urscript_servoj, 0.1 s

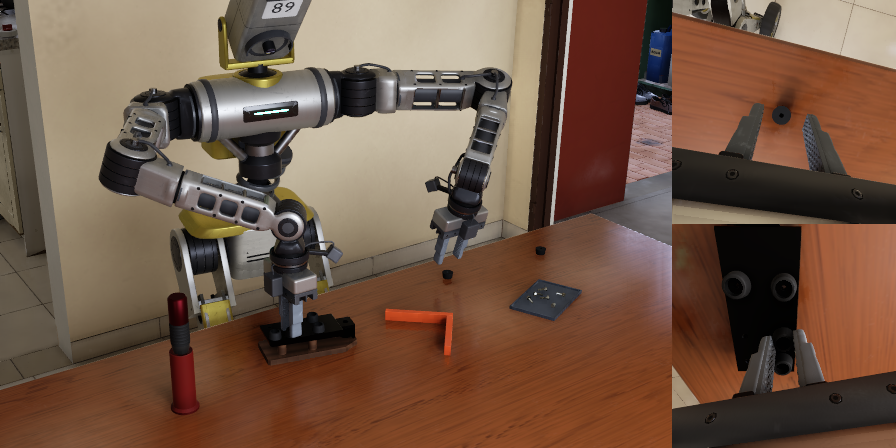R joints 91 27 -109 94 -90 71 -32, 450 -100 64, 0 0 -100, 99 15 0, 21. L joints 88 77 -111 118 -87 81 -132, 280 329 54, -30 -5 -95, -15 99 0, 42. Torso joints 372. Base. Camera 1903 -668 916, -84 38 -39, 41 91 0
servoj([1.5947, 0.4763, -1.9103, 1.6383, -1.5679, 1.2426, -0.5643]) # right
rq_move(206) # right
servoj([1.5397, 1.3491, -1.9445, 2.0621, -1.5268, 1.4219, -2.2992]) # left
rq_move(157) # left
set_torso([0.372])
set_base([0.000, 0.000, 0.0000])

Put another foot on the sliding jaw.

servoj([1.5919, 0.4759, -1.9121, 1.6375, -1.5704, 1.2394, -0.5638]) # right
rq_move(172) # right
set_base([0.000, 0.000, 0.0003])
